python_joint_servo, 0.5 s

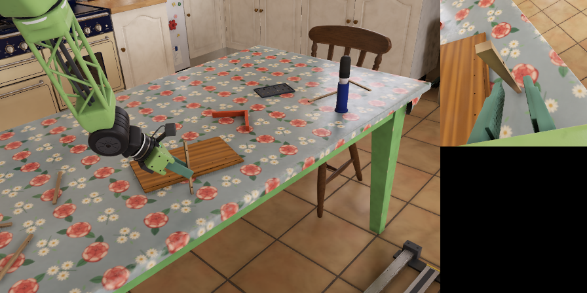R joints -10 47 113 -113 33 154, 923 22 74, 56 -42 -71, -60 -80 -1, 30. Torso joints 609. Base. Camera 224 -479 633, 75 43 -50, 46 -89 -7
arm.servo_j([-0.169, 0.825, 1.973, -1.967, 0.581, 2.688])
arm.gripper.move(0.030)
torso.move(0.609)
base.move(0.000, 0.000, 0.000)

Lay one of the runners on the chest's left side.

arm.servo_j([-0.210, 0.860, 1.854, -1.474, 0.710, 2.520])
